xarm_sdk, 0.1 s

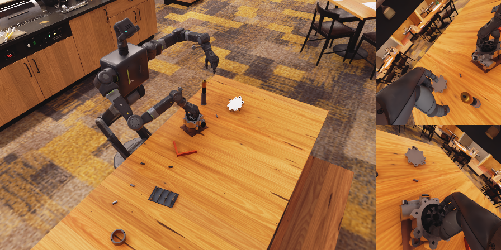R 482 79 122, -4 8 -100, 88 48 0, 28, tips 15 17 125, 15 75 125, 6 45 63, -10 43 56, -22 42 51. L 429 403 303, 0 0 -100, -94 34 0, 45, tips 15 -6 124, 15 -88 125, 6 -44 74, -10 -40 66, -21 -39 60. Base. Camera 1277 -1152 1383, -42 61 -67, 84 55 -2
right.set_servo_cartesian([482.0, 78.7, 121.7, -179.9, -5.0, 118.8])
right.set_gripper_position(246)
right.move_thumb(15.0, 17.3, 124.5)
right.move_index(14.9, 75.1, 125.1)
right.move_middle(6.1, 45.0, 62.6)
right.move_ring(-10.1, 43.0, 55.7)
right.move_little(-21.6, 41.8, 51.2)
left.set_servo_cartesian([428.9, 402.7, 302.8, -179.9, 0.1, -110.1])
left.set_gripper_position(398)
left.move_thumb(15.2, -5.7, 124.4)
left.move_index(14.8, -87.7, 125.4)
left.move_middle(6.5, -43.6, 73.9)
left.move_ring(-10.2, -40.5, 66.1)
left.move_little(-21.0, -39.2, 59.8)
base.move(0.0, 0.0, 0.0)

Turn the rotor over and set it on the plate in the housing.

right.set_servo_cartesian([481.9, 78.5, 122.6, -179.9, -5.0, 118.7])
right.set_gripper_position(116)
right.move_thumb(15.6, 32.4, 122.3)
right.move_index(16.9, 60.8, 122.4)
right.move_middle(6.1, 44.7, 63.2)
right.move_ring(-10.2, 43.0, 55.7)
right.move_little(-21.2, 40.9, 51.7)
left.set_servo_cartesian([428.6, 402.5, 302.9, -179.9, 0.1, -110.1])
left.set_gripper_position(397)
left.move_thumb(15.2, -5.8, 124.4)
left.move_index(14.5, -88.0, 125.4)
left.move_middle(6.5, -43.7, 73.6)
left.move_little(-20.9, -39.2, 59.9)
